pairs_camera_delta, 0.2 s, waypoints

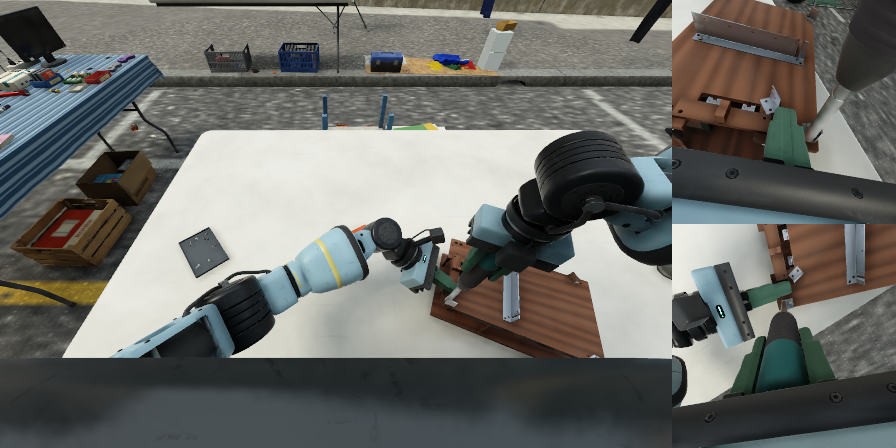R 251 77 415, -2 61 79, 91 34 -24, 32. L 264 145 542, 81 57 12, -42 71 -57, 0. Base. Camera 609, 0 -62 -78

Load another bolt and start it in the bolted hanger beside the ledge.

R: position x=-6 y=-4 z=-2 rotation rx=-0.1 ry=-0.8 rz=+0.5 grip=-32 | L: position x=-2 y=+5 z=+6 rotation rx=+0.2 ry=-0.8 rz=+0.6 | base forward=+0 left=+0 turn_left=+0.0
